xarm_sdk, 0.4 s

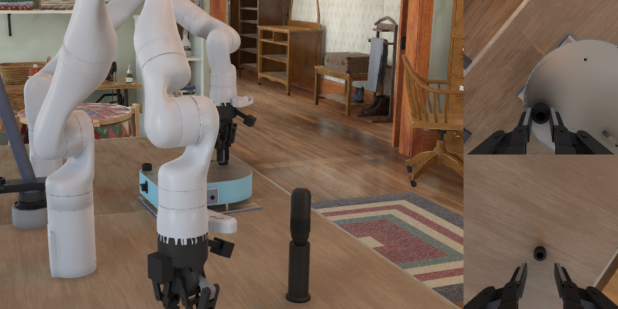R 177 -763 76, -1 0 -100, 43 -91 0, 42. L 523 76 122, 0 0 -100, -71 -71 0, 26. Camera -65 -1671 565, 32 92 -24, 94 -33 1
right.set_servo_cartesian([177.5, -763.4, 75.5, -179.9, 0.3, 25.2])
right.set_gripper_position(419)
left.set_servo_cartesian([523.4, 76.1, 122.1, 180.0, -0.1, -45.1])
left.set_gripper_position(257)

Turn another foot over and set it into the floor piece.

left.set_servo_cartesian([523.8, 76.3, 118.5, 180.0, -0.1, -45.1])
left.set_gripper_position(417)
